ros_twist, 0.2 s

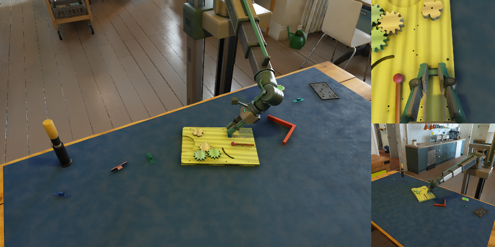R 627 -344 45, -28 -54 -79, -88 47 -1, 17. Base. Camera 1318 -903 872, -66 33 -67, 45 89 0

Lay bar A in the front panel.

twist: {linear: {x: 0.000, y: 0.000, z: -0.011}, angular: {x: 0.00, y: 0.00, z: 0.00}}
gripper: {position: 0.014}
cmd_vel: {linear: {x: 0.000, y: 0.000}, angular: {z: 0.00}}
